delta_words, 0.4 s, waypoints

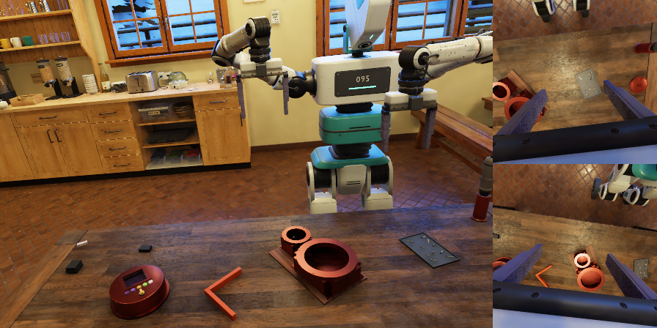R 33 282 1062, 0 100 0, 100 0 -3, 128. L 448 396 940, 0 100 0, 100 0 1, 114. Base. Camera 718, -4 40 92, 100 10 0

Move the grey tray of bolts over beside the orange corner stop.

R right 0 L right 34 down 147 near 59 ccw 8
